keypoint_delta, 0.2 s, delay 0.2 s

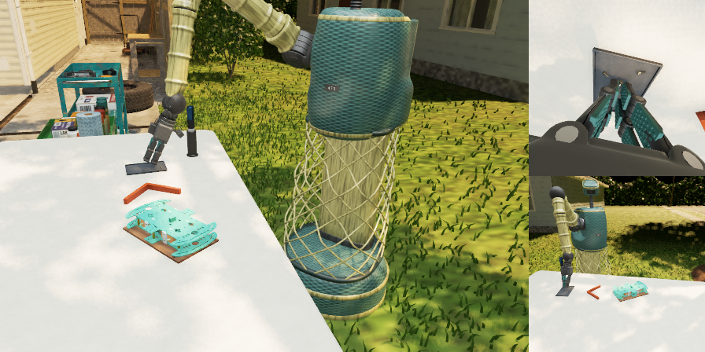R -417 559 1432, -41 91 -12, 28 0 -96, 7. Base. Camera 599, 1 40 92, 100 -3 0

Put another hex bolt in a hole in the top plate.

R501504490501501519489501526
